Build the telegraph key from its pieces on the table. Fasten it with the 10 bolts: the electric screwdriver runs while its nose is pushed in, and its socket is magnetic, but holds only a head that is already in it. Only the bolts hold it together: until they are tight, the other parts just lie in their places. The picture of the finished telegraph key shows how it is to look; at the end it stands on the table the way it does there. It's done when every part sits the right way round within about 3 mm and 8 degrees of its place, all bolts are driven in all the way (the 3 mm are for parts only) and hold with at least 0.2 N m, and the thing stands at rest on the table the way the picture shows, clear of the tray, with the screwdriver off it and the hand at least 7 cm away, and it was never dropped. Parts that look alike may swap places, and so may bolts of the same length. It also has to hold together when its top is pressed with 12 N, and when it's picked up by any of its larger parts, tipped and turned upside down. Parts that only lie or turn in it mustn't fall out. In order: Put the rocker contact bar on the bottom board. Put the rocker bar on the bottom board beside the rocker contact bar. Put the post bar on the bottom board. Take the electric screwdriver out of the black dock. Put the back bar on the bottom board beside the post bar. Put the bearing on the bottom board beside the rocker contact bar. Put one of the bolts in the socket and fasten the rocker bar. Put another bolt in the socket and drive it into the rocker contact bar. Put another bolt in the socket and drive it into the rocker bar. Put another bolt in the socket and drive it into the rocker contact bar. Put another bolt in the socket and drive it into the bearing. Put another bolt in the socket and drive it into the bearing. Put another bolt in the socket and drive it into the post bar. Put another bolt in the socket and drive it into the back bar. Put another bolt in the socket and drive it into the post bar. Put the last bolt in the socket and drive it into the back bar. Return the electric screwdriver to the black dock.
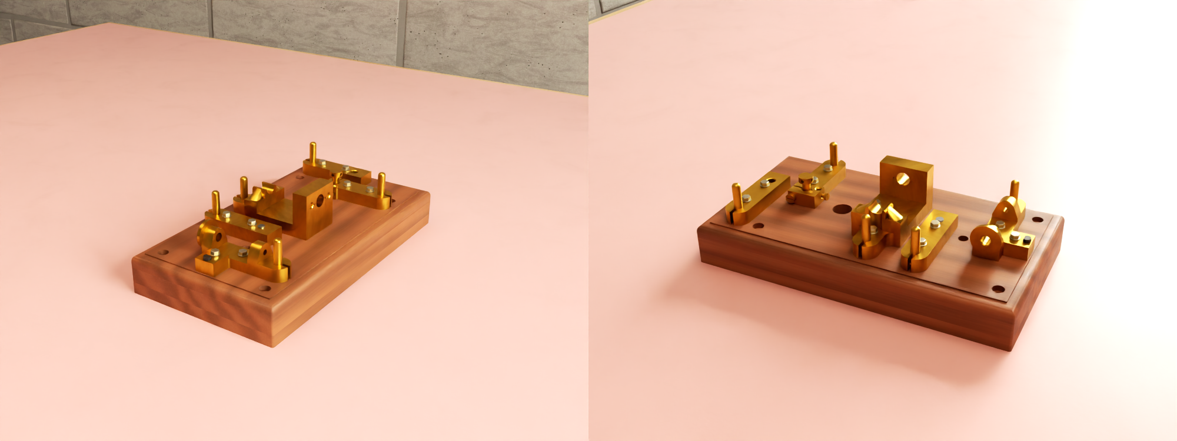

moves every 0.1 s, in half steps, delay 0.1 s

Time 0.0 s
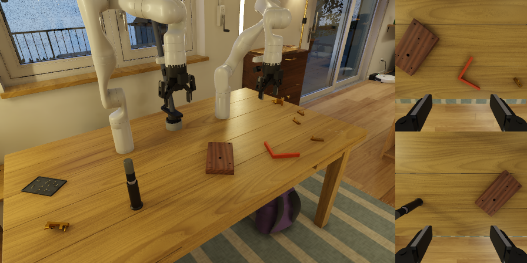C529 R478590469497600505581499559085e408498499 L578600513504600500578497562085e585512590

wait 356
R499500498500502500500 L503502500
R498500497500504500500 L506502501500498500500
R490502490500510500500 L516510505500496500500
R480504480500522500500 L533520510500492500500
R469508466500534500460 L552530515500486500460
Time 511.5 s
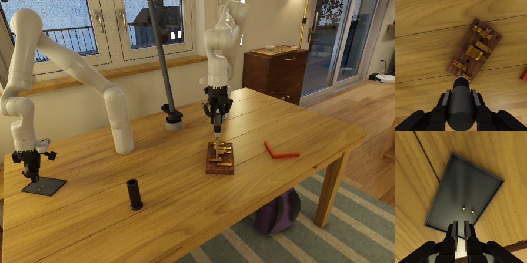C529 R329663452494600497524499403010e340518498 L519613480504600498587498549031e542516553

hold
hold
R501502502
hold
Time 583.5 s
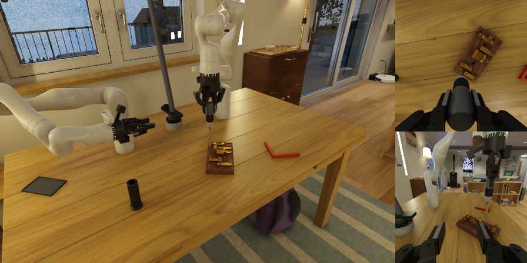C529 R448608474582500557557496418050e317577462 L512602481503600498587498549031e539515555

R491486495507500492500 L510540497
R496492498 L503536498
L499528498
R500500500502498499500 L497518500
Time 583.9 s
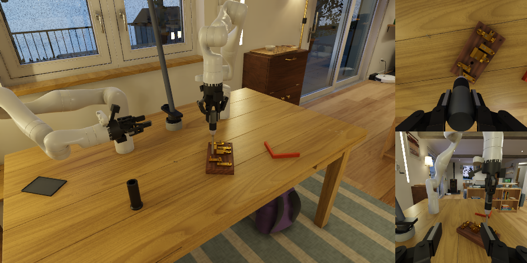C529 R446605473582494556556497417060e315582463 L514611480503600498587498549031e540516554

L497510500
hold
hold
L500498500
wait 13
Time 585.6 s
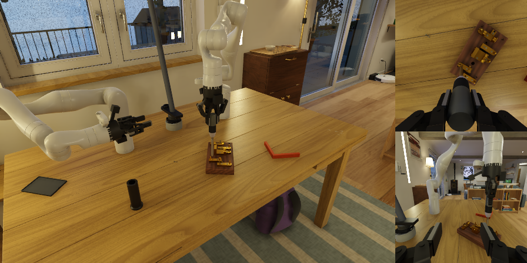C529 R446605473582493557557497418060e316582463 L514613480503600498587498549031e540517553

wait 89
R502500499498500501500 L500496500
R503504500495500506500 L500486503
R504506502491500512500 L500474503
R505508504488500517460 L504462505
R506510505483500523460 L514452512
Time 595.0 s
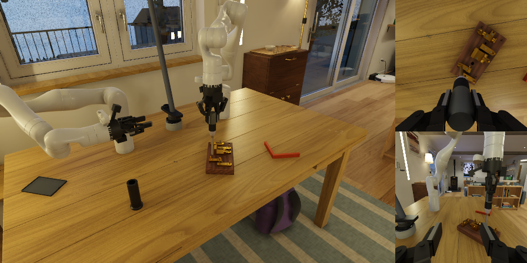C529 R446606473582499557557497418060e316578463 L514610481503600498587498549031e540516554

R508514507479500529460 L532444521
R509514508479500532460 L549438530
R511514507479502532479e546388523 L565444541
R511516507479500532500 L570446544
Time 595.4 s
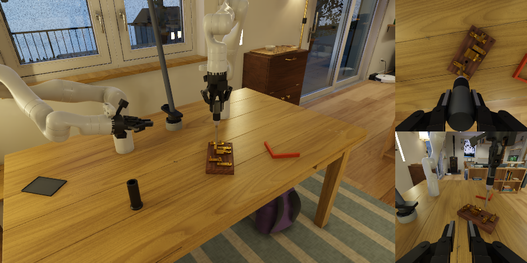C529 R449609474580523556558497418021e322558466 L520599485503600498587498549031e543512560

R508516504478500530500 L564452544
R505514504478500530500 L552460538
R505512504479500532500 L535474531
R506512505478500530500 L521486517
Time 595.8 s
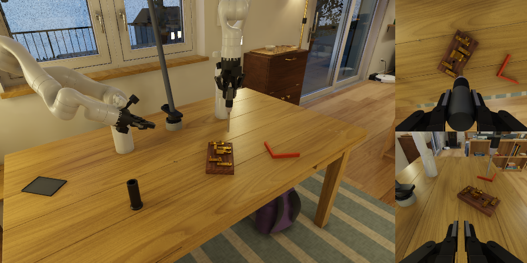C529 R451612476572549550558497419009e334536472 L533589494503600497587499549031e548506572

R508514507478500530500 L508496507
R506514505478502530500
R506512505479500532500
R506512505479500532500 L500498500
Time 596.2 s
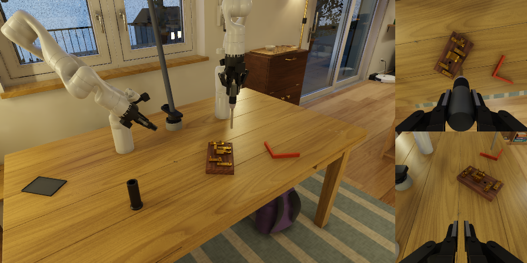C529 R452616477558571540559498419009e350518482 L536587496503600498587498549031e549505575

R506512505478500530500
R506512505479500529500
R506514505481500530500
R504514505479500532500
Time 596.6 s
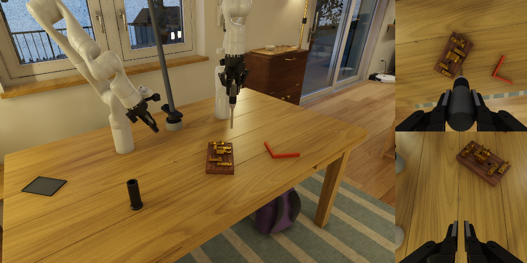C529 R454619478540587528559499419009e370504493 L536587496503600498587498549031e549505574

R504512505478500530500
R505510504479498529500
R506510505481494525500
R508512507483488521500
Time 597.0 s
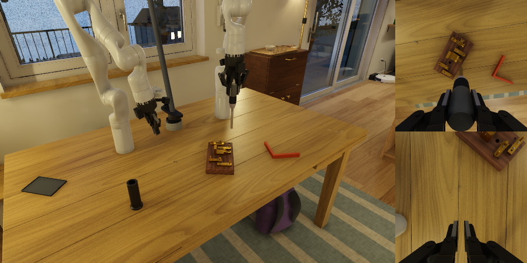C529 R455623479519597514560500420009e388498502 L536587496503600498587498549031e549505575

R512516509485476517500
R515518509490462510500
R515518509495454504500
R513520510498448501500
